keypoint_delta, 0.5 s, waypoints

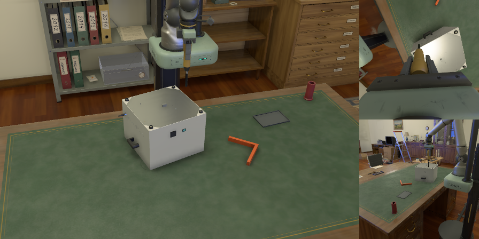R 45 702 1477, 0 100 1, 11 1 -99, 34. Base. Camera 1065, 1 57 82, 100 -2 0

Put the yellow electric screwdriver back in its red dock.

R674522574501501491499501511 B500500500
